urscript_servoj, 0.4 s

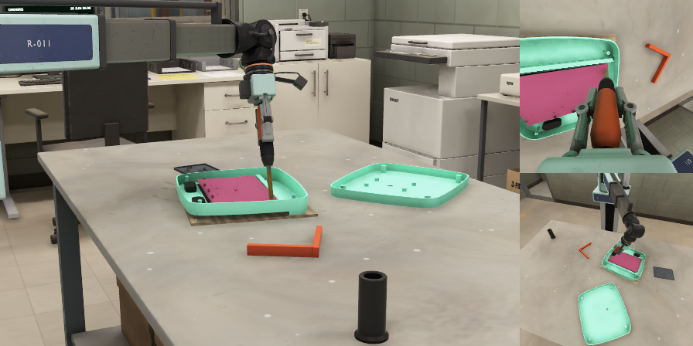R joints -26 88 161 161 -19 -101 -145, 734 250 162, -8 -37 -93, -17 -91 38, 30. Torso joints 675. Base. Camera 56 -1239 473, 40 89 -23, 91 -41 -1
servoj([-0.4500, 1.5286, 0.161, 0.161, -0.3261, -1.7641, -2.5262])
rq_move(176)
set_torso([0.675])
set_base([0.000, 0.000, 0.0000])

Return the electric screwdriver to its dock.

servoj([-0.4469, 1.5304, 0.159, 0.159, -0.3223, -1.7428, -2.5287])
rq_move(202)
set_base([0.000, 0.000, 0.0004])
